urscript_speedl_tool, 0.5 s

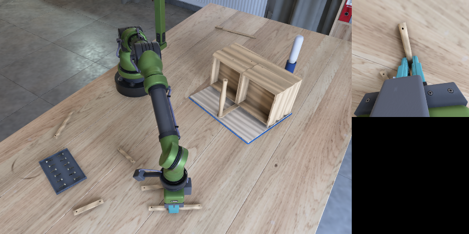R -2 760 432, 0 100 0, 4 0 -100, 12. Camera 1533, 0 69 72, 100 -1 0

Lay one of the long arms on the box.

speedl(in_tool([0.042, -0.042, -0.085, 0.00, 0.00, -0.12]), a=5)
rq_move(231)
